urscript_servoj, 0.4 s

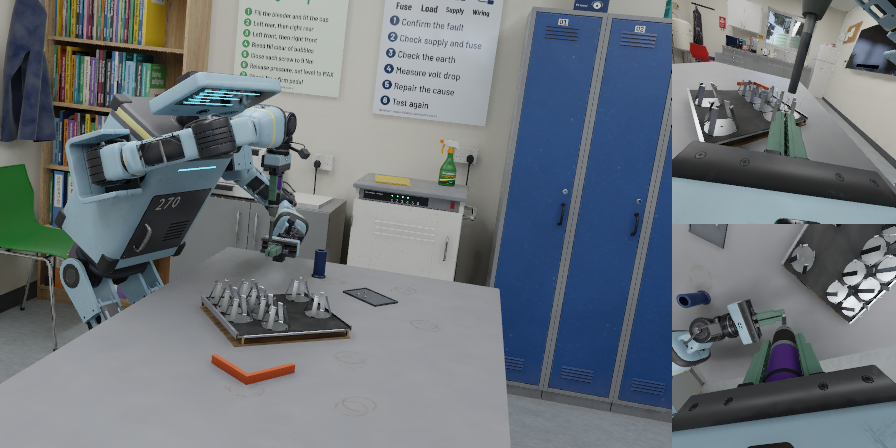R joints 138 -1 -84 92 -70 95 81, 380 93 296, 0 0 -100, 25 -97 0, 33. L joints 43 61 -50 124 -21 23 -113, 376 102 122, 25 -97 1, -97 -25 0, 3. Torso joints 384. Base. Camera 1483 -1687 649, -44 88 -20, 88 47 11
servoj([2.4102, -0.0242, -1.4648, 1.6092, -1.2262, 1.6545, 1.4116]) # right
rq_move(178) # right
servoj([0.7427, 1.0698, -0.8725, 2.1722, -0.3700, 0.4023, -1.9641]) # left
rq_move(249) # left
set_torso([0.384])
set_base([0.000, 0.000, 0.0000])

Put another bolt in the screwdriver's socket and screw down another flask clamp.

servoj([2.3973, -0.0269, -1.4768, 1.6247, -1.2393, 1.6388, 1.4239]) # right
rq_move(255) # right
rq_move(243) # left
